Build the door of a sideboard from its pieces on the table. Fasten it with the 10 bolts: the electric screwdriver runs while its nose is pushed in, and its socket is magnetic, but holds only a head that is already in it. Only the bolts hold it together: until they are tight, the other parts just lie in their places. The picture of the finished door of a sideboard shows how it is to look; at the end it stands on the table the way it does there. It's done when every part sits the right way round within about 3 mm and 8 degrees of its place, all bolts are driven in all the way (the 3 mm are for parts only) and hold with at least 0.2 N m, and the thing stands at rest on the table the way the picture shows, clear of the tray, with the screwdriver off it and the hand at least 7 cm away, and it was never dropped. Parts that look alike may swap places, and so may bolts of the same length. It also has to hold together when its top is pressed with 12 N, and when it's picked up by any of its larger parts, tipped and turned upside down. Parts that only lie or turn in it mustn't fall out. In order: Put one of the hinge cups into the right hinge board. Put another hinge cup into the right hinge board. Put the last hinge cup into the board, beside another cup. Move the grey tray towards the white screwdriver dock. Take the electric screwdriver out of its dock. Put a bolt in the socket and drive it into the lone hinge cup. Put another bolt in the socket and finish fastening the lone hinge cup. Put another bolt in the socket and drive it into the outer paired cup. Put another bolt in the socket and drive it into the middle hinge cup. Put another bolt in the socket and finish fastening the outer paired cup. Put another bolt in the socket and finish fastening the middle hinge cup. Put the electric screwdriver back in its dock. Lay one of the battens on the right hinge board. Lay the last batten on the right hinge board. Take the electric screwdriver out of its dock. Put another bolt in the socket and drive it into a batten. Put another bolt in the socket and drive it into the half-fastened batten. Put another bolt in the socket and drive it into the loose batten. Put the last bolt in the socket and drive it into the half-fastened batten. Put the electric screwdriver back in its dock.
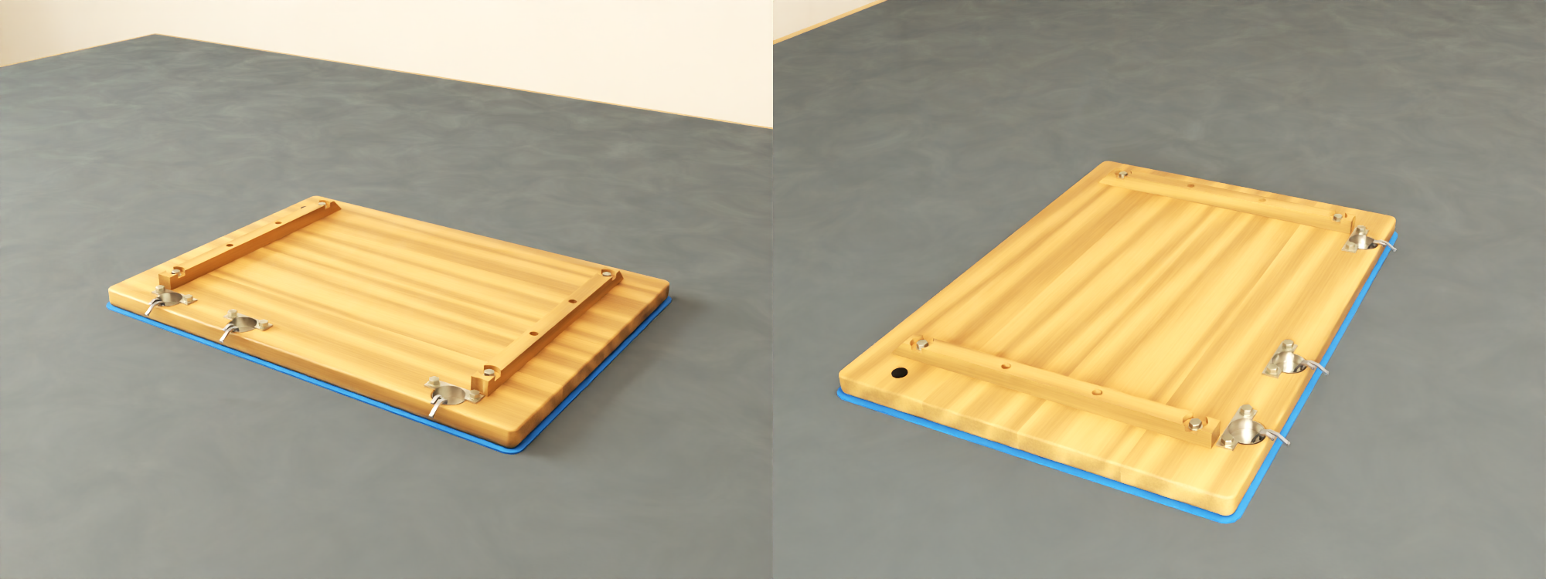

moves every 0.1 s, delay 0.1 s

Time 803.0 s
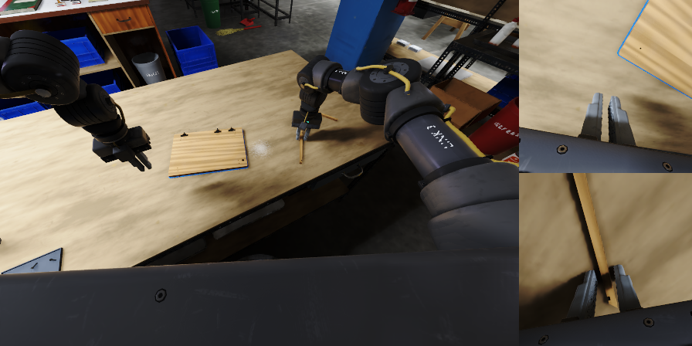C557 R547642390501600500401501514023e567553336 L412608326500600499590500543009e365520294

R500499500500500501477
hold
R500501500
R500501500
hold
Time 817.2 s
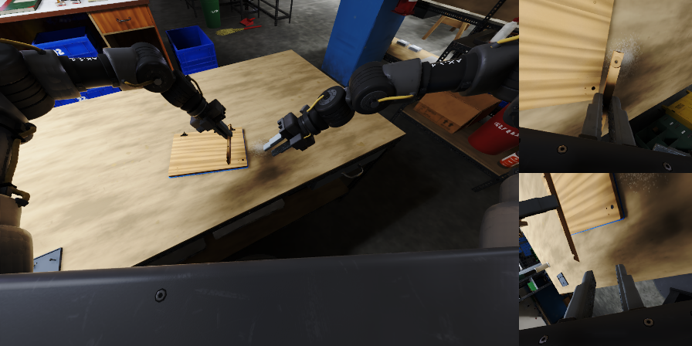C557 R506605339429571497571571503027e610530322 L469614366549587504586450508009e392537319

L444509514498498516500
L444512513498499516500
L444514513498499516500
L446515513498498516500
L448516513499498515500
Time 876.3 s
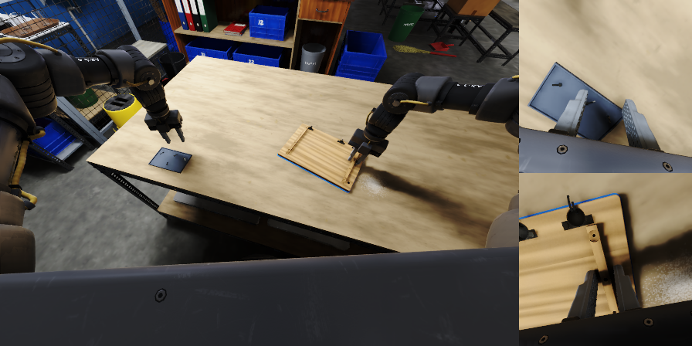C557 R595640356499600499582500442022e626544312 L414631375500600499599500515046e396537321

R500495500500500500524
R500487500
R500481500
R500478500
R500481500e500486498
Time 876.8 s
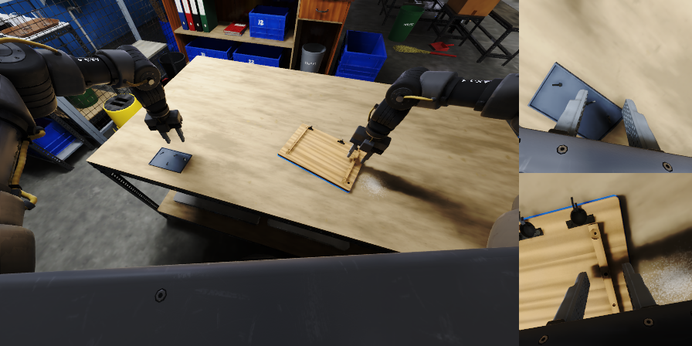C557 R595635356499600499582500442046e627541311 L414631375500600499599500515046e396537321

R500488500
hold
hold
hold
hold
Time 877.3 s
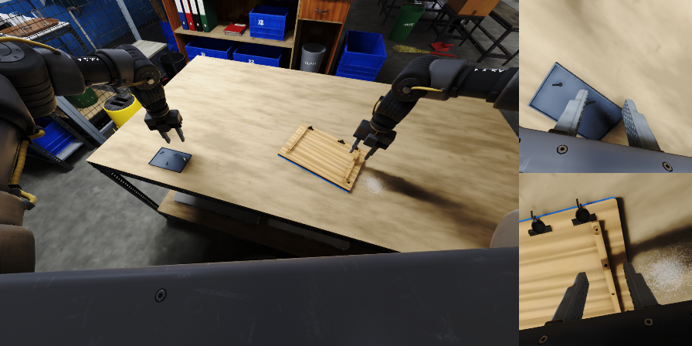C557 R595630356499600499582500442046e627538311 L414631375500600499599500515046e396537321

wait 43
R500500499500500500478
R500502499
R500505500
R500510500501500499500
R500514500
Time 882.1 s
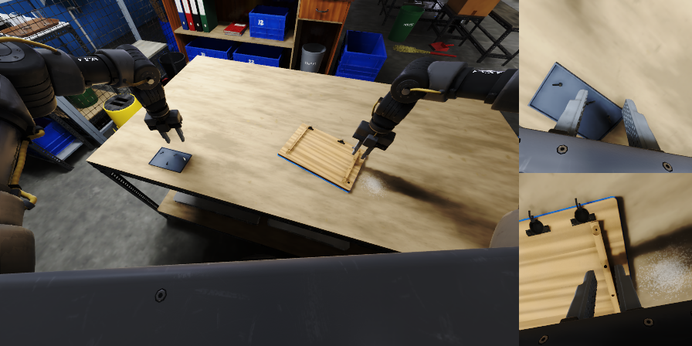C557 R595632356499600499582500442024e627539311 L414631375500600499599500515046e396537321

R500515499
R500515500
R500511500
R500508499
R500504500
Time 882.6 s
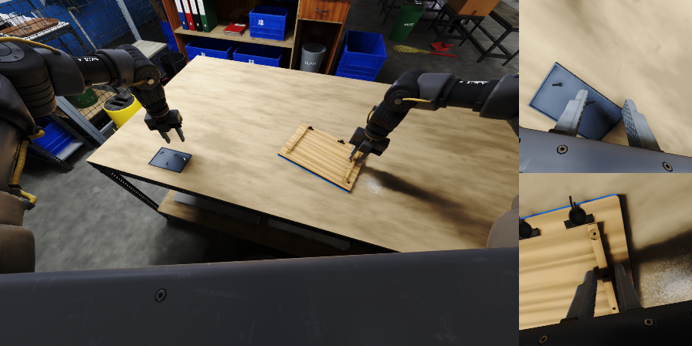C557 R595639356500600500582500442024e627542312 L414631375500600499599500515046e396537321

hold
hold
R500500500500500500476
hold
hold
hold
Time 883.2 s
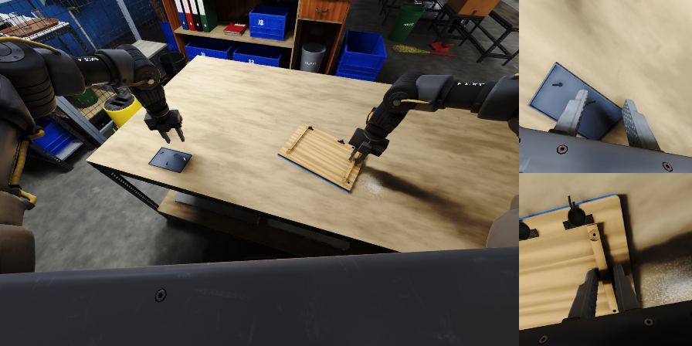C557 R595639356500600500582500442014e626543312 L414631375500600499599500515046e396537321

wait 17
R500499499
R500498499
R500497500
R500496500
R500496500
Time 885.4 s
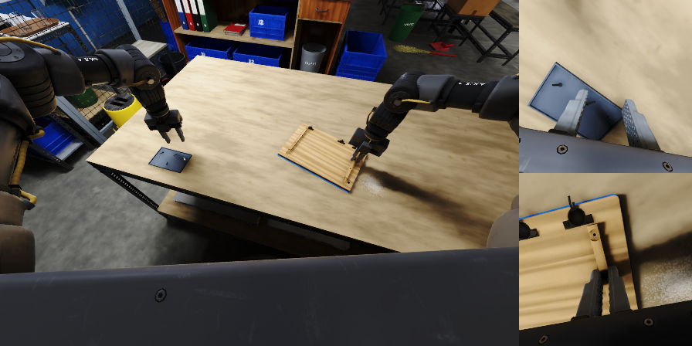C557 R595639356500600500582500442009e627543312 L414631375500600499599500515046e396537321

R500497500
R500497500
hold
hold
hold
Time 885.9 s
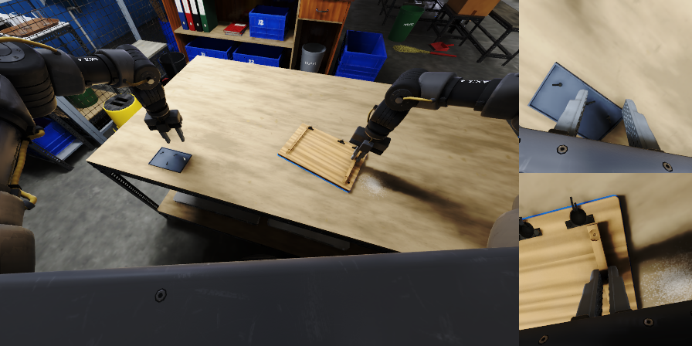C557 R595638356500600500582500442009e627542311 L414631375500600499599500515046e396537321

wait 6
R500497500
R500491501
R500483505
R501476511
R501478513
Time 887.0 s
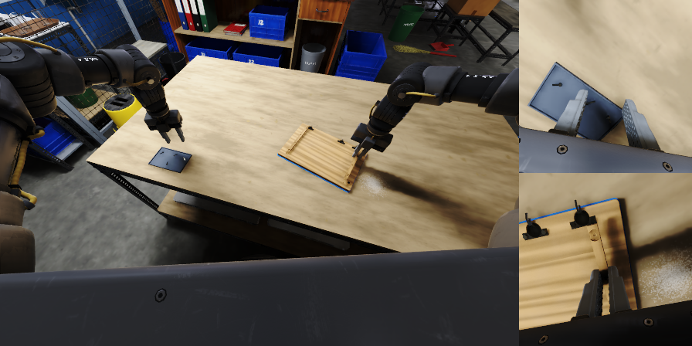C557 R595632358500600500582500442009e626539312 L414631375500600499599500515046e396537321

R500488510
R500499505
hold
hold
hold
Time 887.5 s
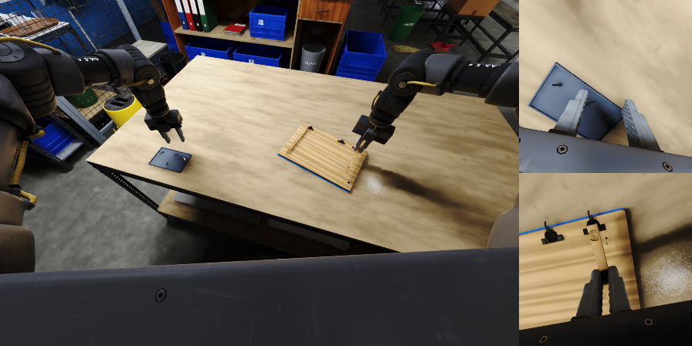C557 R595629361500600500582500442009e625537313 L414631375500600499599500515046e396537321

hold
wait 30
R500500499
R500504497
R500508494
R499514491
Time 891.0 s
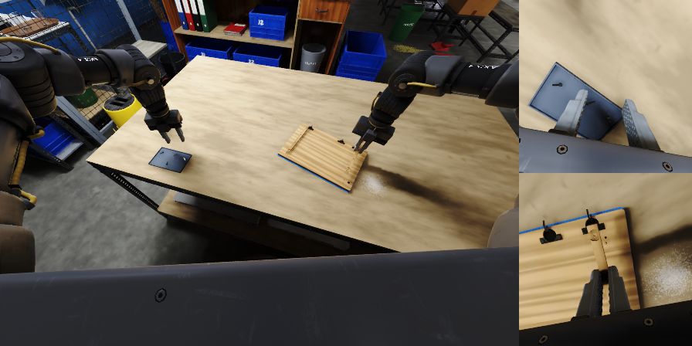C557 R596631360500600500582500442009e625538312 L414631375500600499599500515046e396537321

R499517488
R499517490
R500513494
R499510497
R499507499
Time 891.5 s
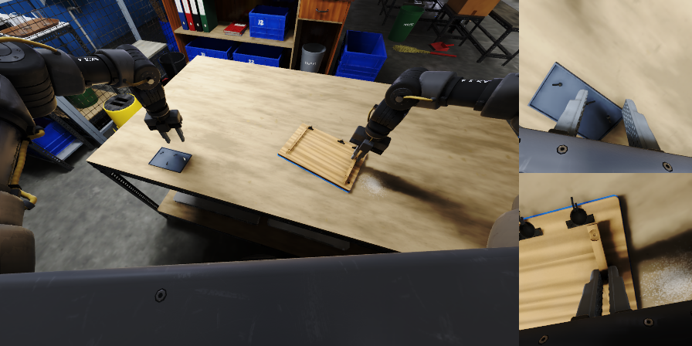C557 R595638356500600500582500442009e627543311 L414631375500600499599500515046e396537321

R500504500
R500503500
hold
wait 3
R501501500
hold
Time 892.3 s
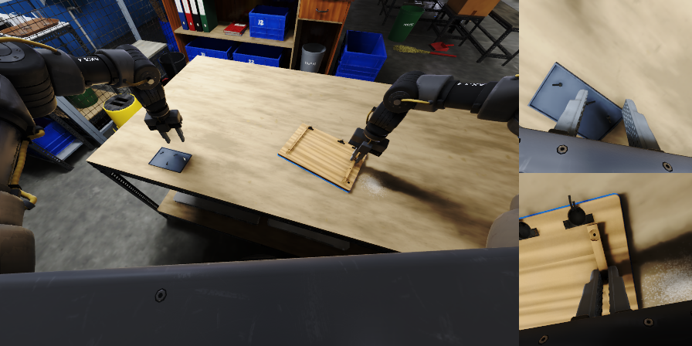C557 R595639356500600500582500442009e627543312 L414631375500600499599500515046e396537321

hold
R500501500
R499501500499500500500
hold
R499502499
R500502499499500501500
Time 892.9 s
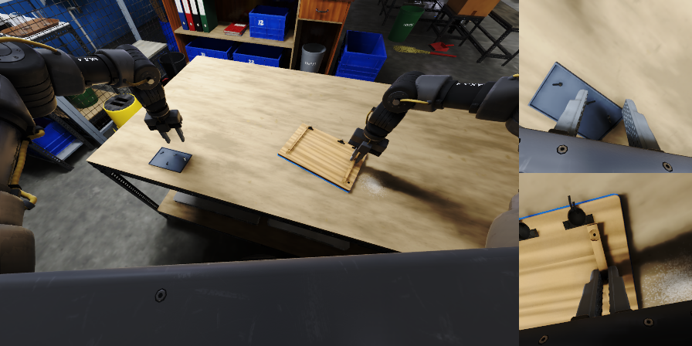C557 R595640356500600499582499442009e626544312 L414631375500600499599500515046e396537321

hold
R501502499
hold
R500503500
hold
hold
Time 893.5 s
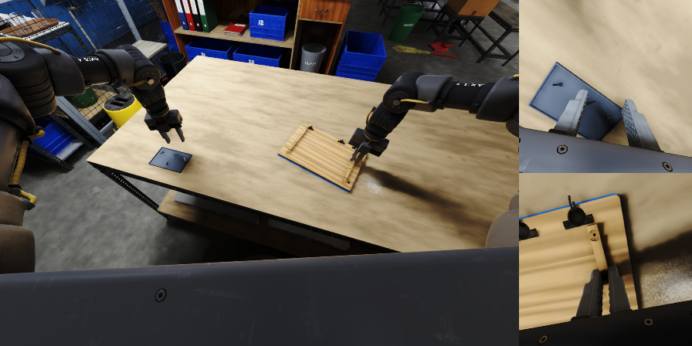C557 R595640356500600499582500442009e627544312 L414631375500600499599500515046e396537321

R500503500499500501500
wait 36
R500503500499500501514
R500502500499500501513
hold
R500500500500500500500
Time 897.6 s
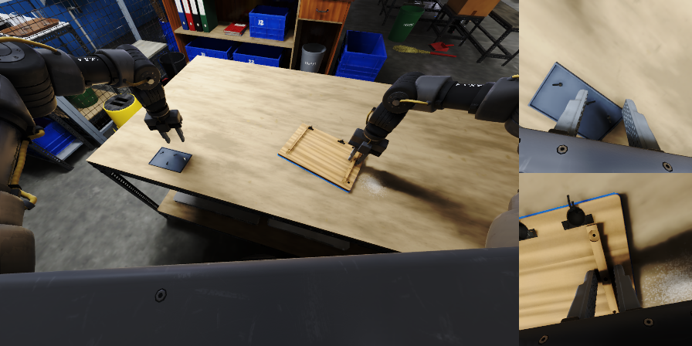C557 R595640356499600498582500442023e626544312 L414631375500600499599500515046e396537321

hold
R500498499e499495500
R500496500500500500524
R500490500
R500482500
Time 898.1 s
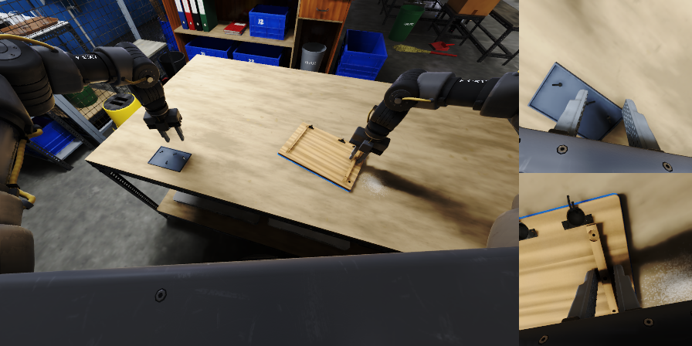C557 R595637356499600498582500443025e626541312 L414629375500600499599500515046e396536321

R500479499
R500479500
R500487500
R500494500
hold
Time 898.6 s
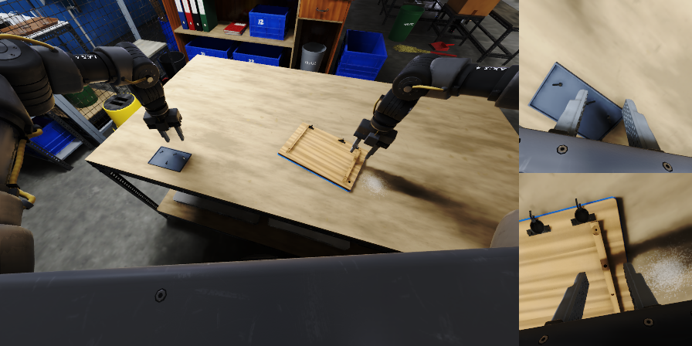C557 R595629356499600499582500443046e627537310 L414629375500600499599500515046e396536321

hold
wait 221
R499498500
R497493498
R493485495
R489476492
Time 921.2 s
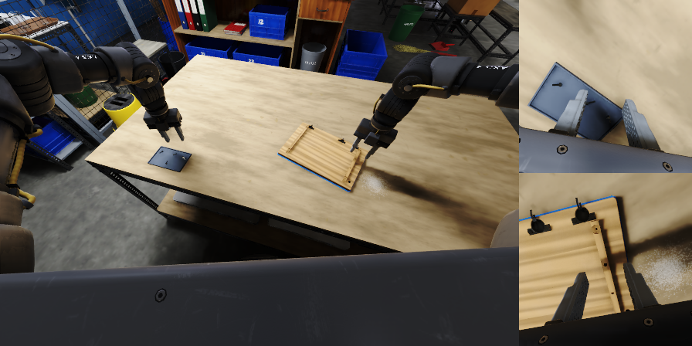C557 R595628356499600498582500443046e627536310 L414629375500600499599500515046e396536321

R485467490e498474497
R482460487e496466496
R479455486e493460494
R478454484500500500500
R477453484e490462492
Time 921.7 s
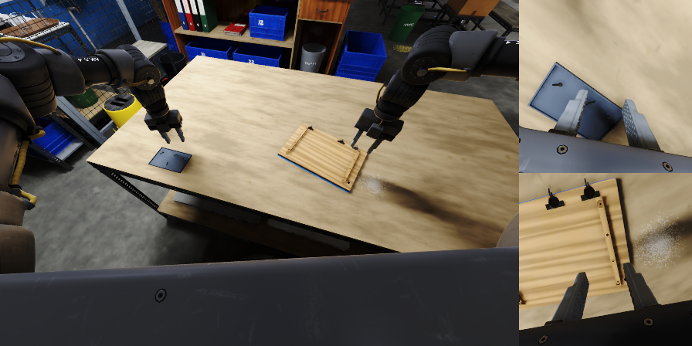C557 R586610350499600499582500443046e626521307 L414630375500600499599500515046e396537321

R476454483500500500500e488459491
R476455481500500499500
R474456481e484461489
R474459482
R477464484e485469490
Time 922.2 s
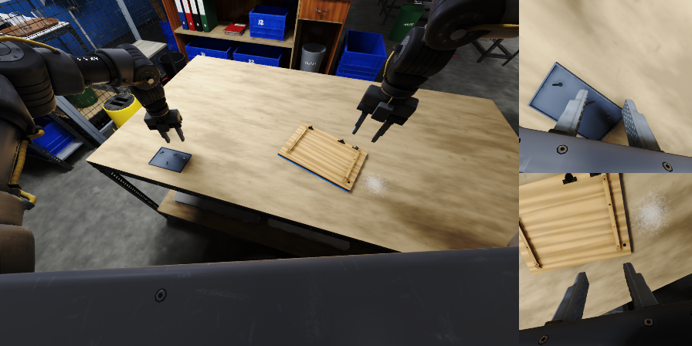C557 R574588341500600500582500442046e619501302 L414630375500600499599500515046e396537321

R481472487
R487481491
R493489495
R497495498
R499498499500500500500
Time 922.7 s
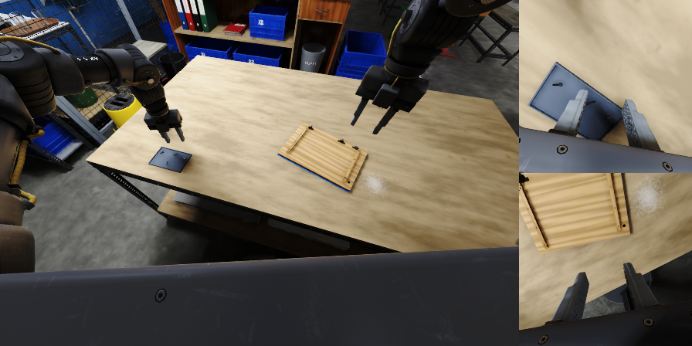C557 R567577336500600500582500442046e616495300 L414630375500600499599500515046e396537321

R500500500
R500500500
hold
hold
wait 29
R499500501 L499500499 B498500505
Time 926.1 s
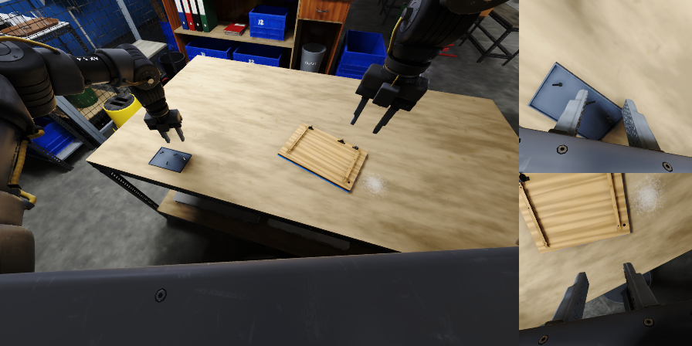C557 R567577336500600500582500442046e616495300 L414630375500600499599500515046e396537321

R495500503500499500500 L493500496500499500500 B495500514
R488499505500497500500 L484500491500497500500 B491500525
R480498508500495500500 L476499486500495500500 B488500536
R477499509500495500500 L472500483500495499500 B485499546
R477500510500495500500 L472500482500495500500 B481499556
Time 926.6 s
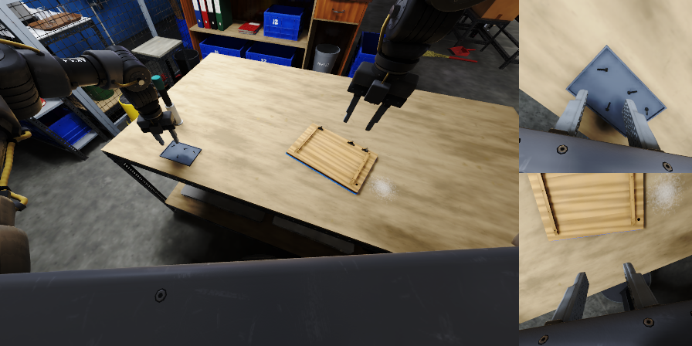C557 R562577339500600500584500446046e613495301 L407630371500600499598500519046e392536321

R479500509501495500500 L474500482500495500500 B478499563
R482499506501496500500 L479499484500496500500 B476499569
R485499505501497500500 L481498486500497500500 B474498576
R485499505500497500500 L484499488500497500500 B473498579
R488500505500497500500 L486500490500497500500 B471498582
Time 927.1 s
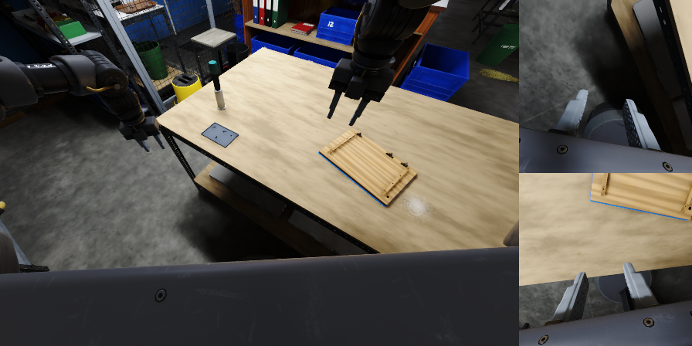C557 R552577343500600500588500453046e602494308 L395630363500600499596500527046e378536310

R492500503 L491500493 B471498582
R496499501 L495499495 B471498582
R499499499 L499498498 B473498579
R503500499 L503499501 B474498576
R507501498e504498495 L507500505 B476498571
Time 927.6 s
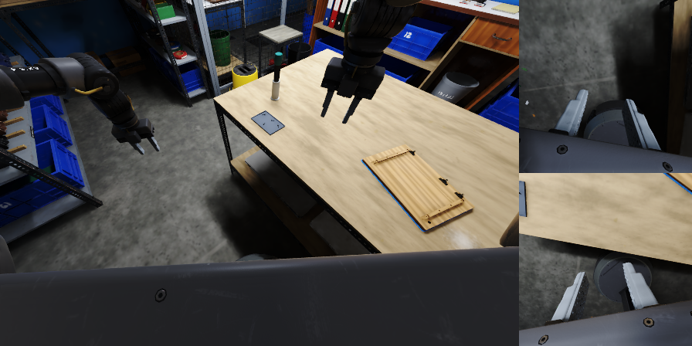C557 R549577344500600500589500454046e600494310 L393630361500600499596500528046e376536309

R510501497500501500500 L511500507500502500500 B477498564
R513500495500503500500 L515499510500503500500 B480499556
R516499494500504500500 L518499512500503500500 B483499548
R519500493500504500500 L521500514500504500500 B486499539
R520501493500504500500 L523500515500504500500 B490499529
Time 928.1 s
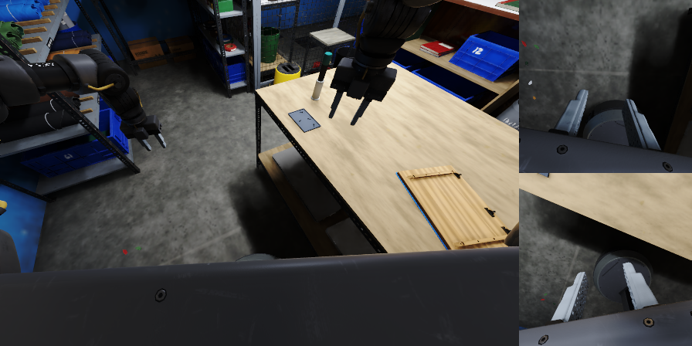C557 R555576342500600500587500451046e605493307 L399630366501600499597500525046e382536315

R521501492500505500500 L526500517500505501500 B494499517
R523500490500505500500 L528500518500505501500 B499499507
R522501490500505500500 L528500516500505500500 B506499501
R518501492500504501500 L522500513500504500500 B516499500
R509501496 L513501509 B528500501
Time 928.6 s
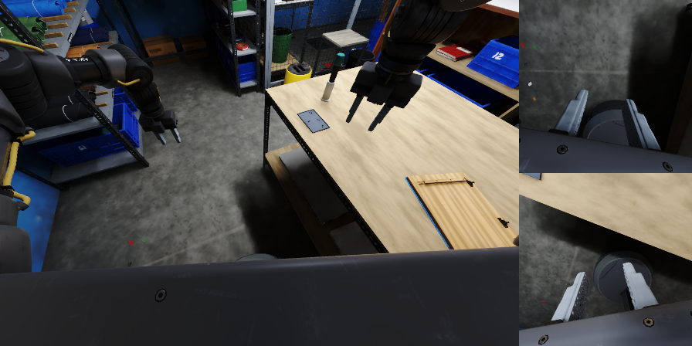C557 R565576337500600501583500444046e613495302 L411629374500600499599500517046e392537319

R502501501499501500500 B538500503
L498503502 B548500503
L498502501 B556500501
L501500501 B561500501
R502501500 L502500502 B565500501
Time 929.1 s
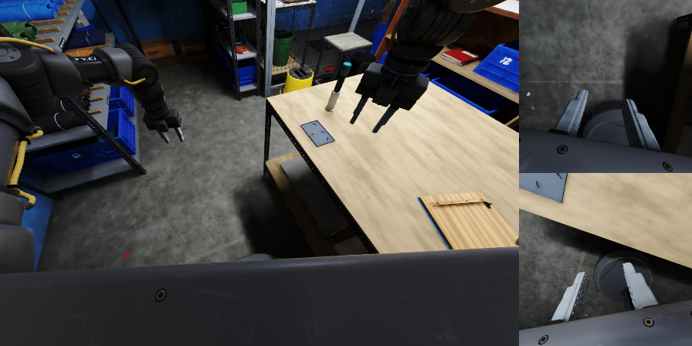C557 R566576336500600500582500443046e616495297 L413630375500600499599500516046e396537318

B569500501
L500501501 B570500500
R500500501 L501501501500501500500 B569500500
B565500500
B559500500
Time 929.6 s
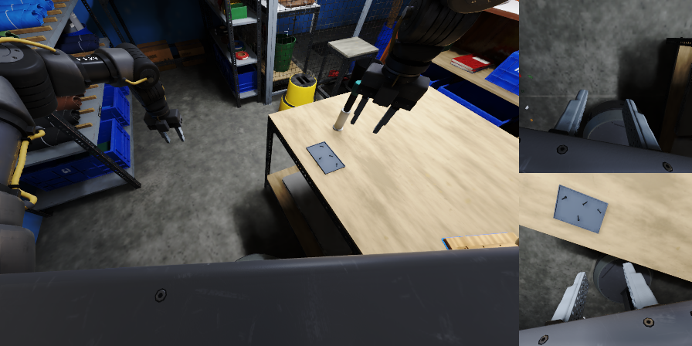C557 R567577336500600500582500443046e616495296 L414630375500600499599500515046e396537317

L500498498 B552500500
B543500500
B535500500
B524500500
B512500500
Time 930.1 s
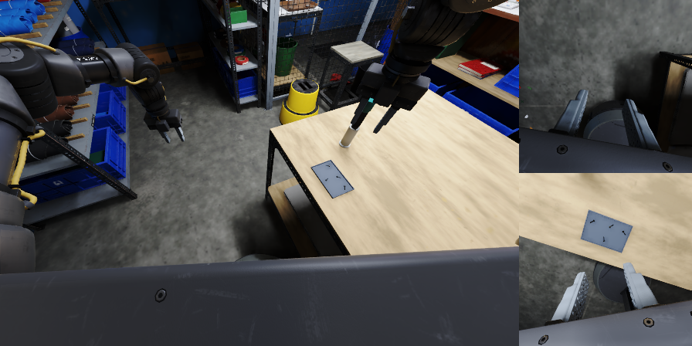C557 R567577336500600500582500443046e616495299 L414630374500600499599500515046e396537320

hold
R500498496 L501497498
R501499497 L502498500
R502500500500501500500
hold
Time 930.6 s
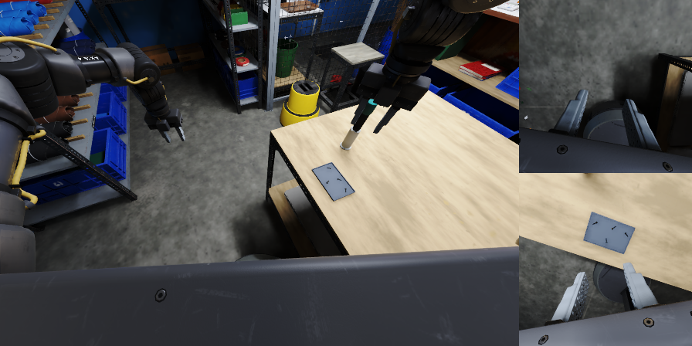C557 R567576336500600500582500442046e616496300 L414630375500600499599500515046e396537321

R500500500
R498499499 L499500498
hold
R499500501500499500500 L498500499
hold
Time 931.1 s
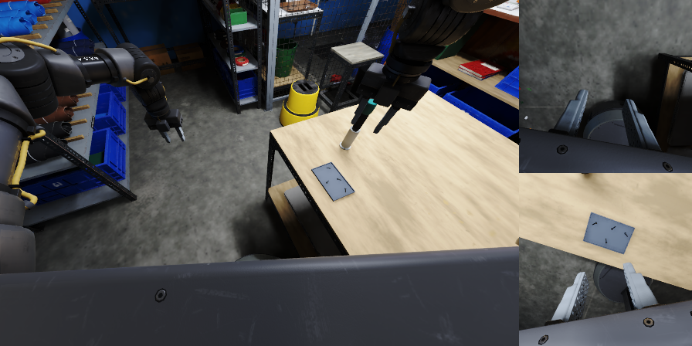C557 R567576336500600500581500442046e616495300 L414630375500600499599500515046e396537321

R500500500500500500500 L500500500
hold
hold
hold
hold
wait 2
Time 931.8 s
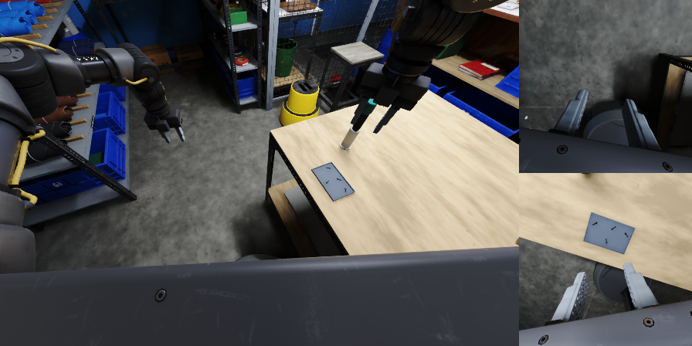C557 R567576336500600500582500442046e616495300 L414630375500600499599500515046e396537321

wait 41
R501500501500501500524
R504500505e499498499
R508501512500503500500e497495498
R512502520500505500500
R517503528500507500500
R522504535500508500500e495504509
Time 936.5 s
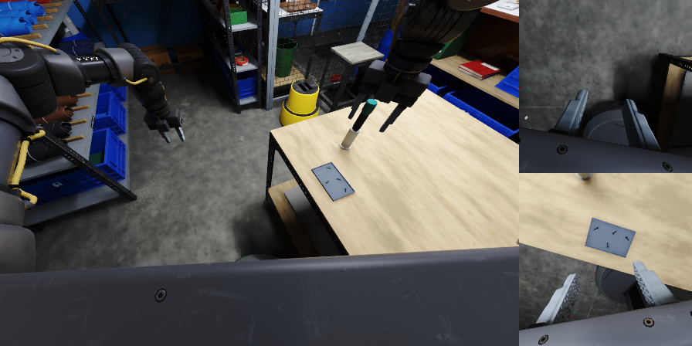C557 R570577340500600500579500439070e615494300 L414630375500600499599500515046e396537321

R525504540500509500500
R527504542501510499500
R527504542501511499500
R527504541501511500500
R525506539500509500500
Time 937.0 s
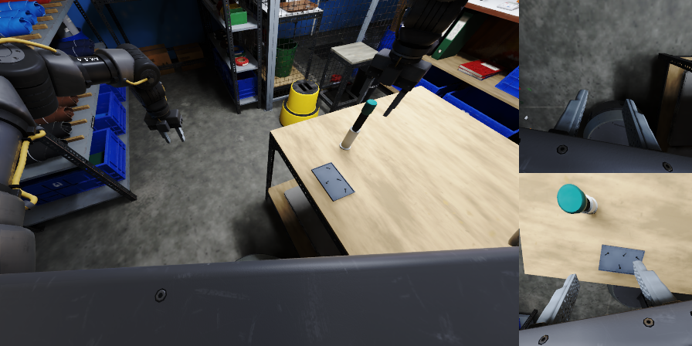C557 R582579360500600500568500427070e611498306 L414630375500600499599500515046e396538321

R522508536500508499500
R517508531501506499500
R511508524501504499500 L500500500
R507507516501502500500
R503506509
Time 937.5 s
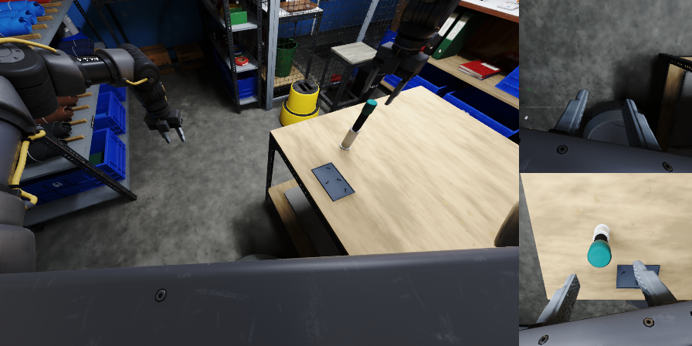C557 R592583377500600499558499419070e602505316 L414630375500600499599500515046e396538321

R502504505
hold
hold
R499500500
hold
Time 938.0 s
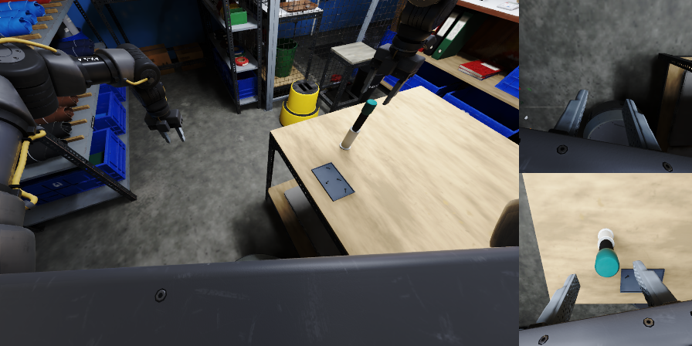C557 R593584379500600500558500419070e601506317 L414630375500600499599500515046e396538321

hold
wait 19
R500500500500500500492
R501503499
R502506499500500500486
R503513499
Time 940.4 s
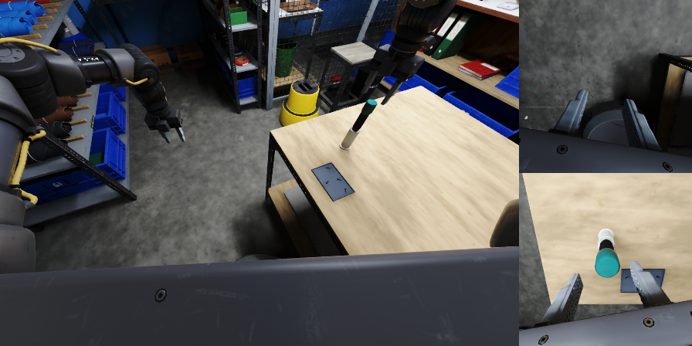C557 R593585379500600500558500419056e601506317 L414630375500600499599500515046e396538321

R503519499
R502526499
R501529499
R501528500
R500526500
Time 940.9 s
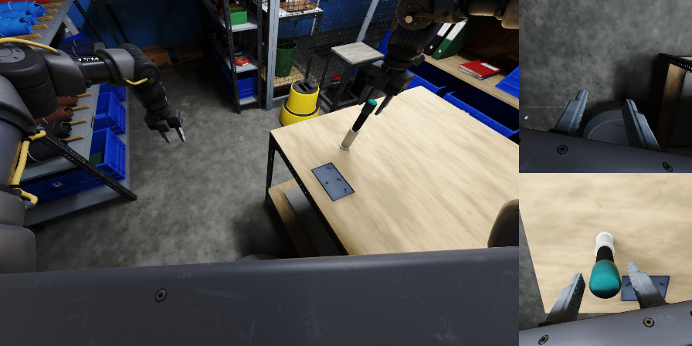C557 R594596378500600500558500419056e605512318 L414630375500600499599500515046e396538321

R500520500e505516503
R500514499500500500460
R500508499500501500460
R500503500500500500460
R500501500500500500460
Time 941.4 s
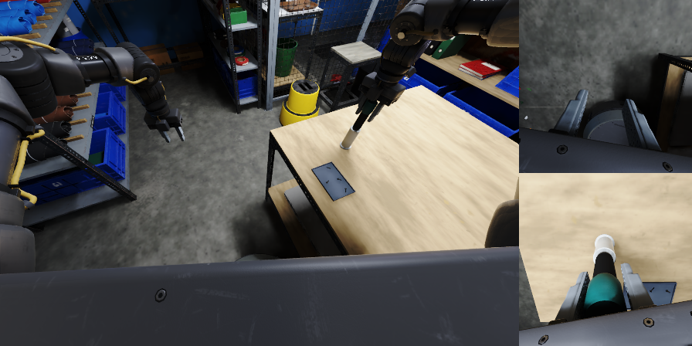C557 R594604379500600500558500418036e607518320 L414630375500600499599500515046e396537321

hold
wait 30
R501499500
R501497500
R500490500
R500481500
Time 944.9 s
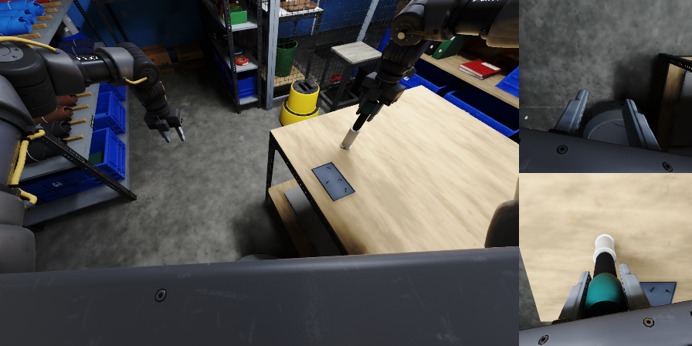C557 R594603378499600499558500418036e607518319 L414630375500600499599500515046e396537321

R499470499501500499500
R498463497502500499500
R498460495504500499500
R498460493506500499500
R499461491507500499500
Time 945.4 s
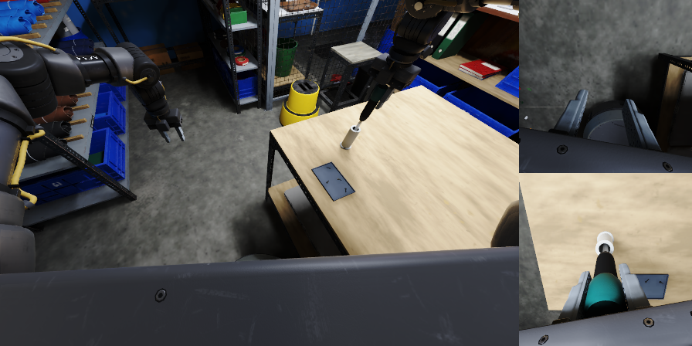C557 R594588377501600503558502418035e607510316 L414630375500600499599500515046e396537321

R499463490507500499500
R498471491506500499500
R498481494504500499500
R499490497
hold
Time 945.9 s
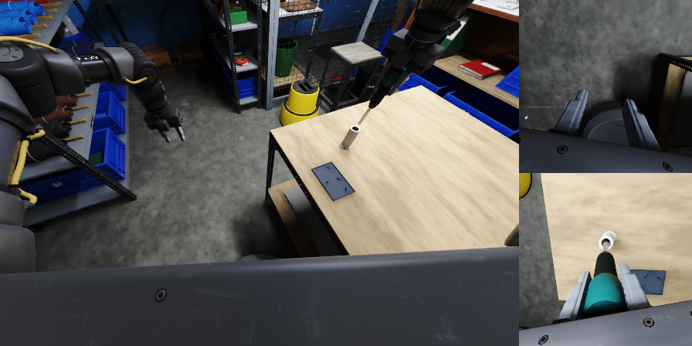C557 R593574374503599513558509419035e612501307 L414630375500600499599500515046e396537321

hold
hold
R499499499
hold
hold
hold
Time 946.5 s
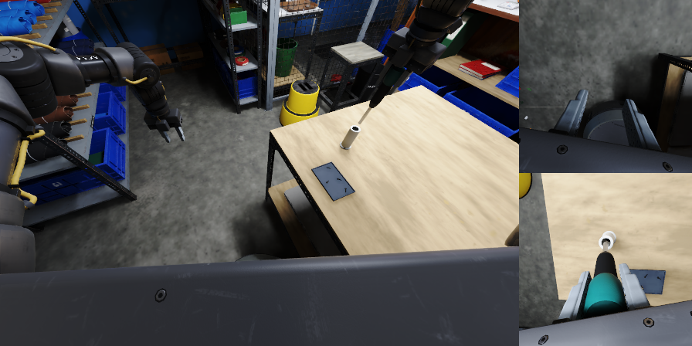C557 R593574374503599513558509419035e612501307 L414630375500600499599500515046e396537321

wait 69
R498499497
R495499493
R490499485499500500500e504494494
R484500475497500500500e503489490
R477500465496500501500
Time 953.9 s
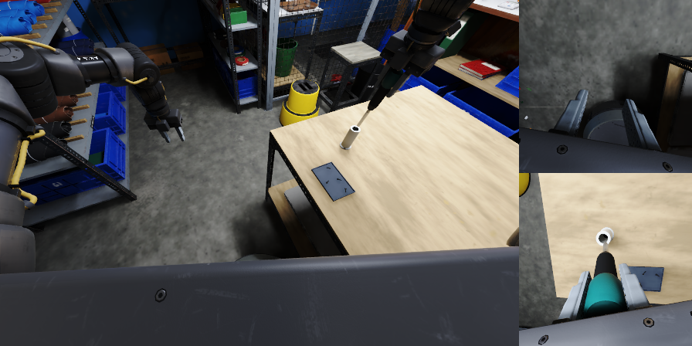C557 R589575368503599512558508419035e613499305 L414630375500600499599500515046e396537321

R472502458496500501500
R469502454495500501500e506494489
R468503451494500501500e501487488
R469501453494500502500e498485489
R472501458495500501500
